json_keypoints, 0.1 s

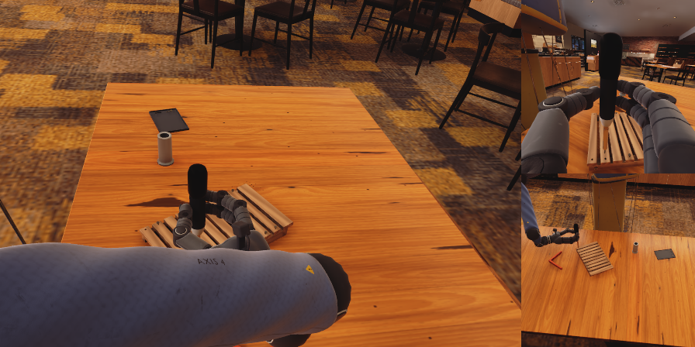R 509 -438 207, -6 100 1, 100 6 0, 23, tips 0 -23 176, 15 22 178, -15 22 178. Base. Camera 274 -962 708, 46 67 -58, 86 -50 10
{"arm": {"points": [516.4, -558.1, 206.0, 487.6, -439.7, 206.8, 530.4, -437.0, 207.0], "thumb": [0.0, -23.1, 176.4], "index": [15.2, 22.0, 177.8], "middle": [-15.2, 22.5, 177.6]}, "base": [0.0, 0.0, 0.000]}

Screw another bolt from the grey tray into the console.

{"arm": {"points": [516.4, -558.1, 206.4, 495.0, -439.2, 207.3, 523.0, -437.5, 207.4], "thumb": [0.0, -1.5, 167.9], "index": [15.2, 4.8, 171.9], "middle": [-15.2, 5.5, 170.6]}}
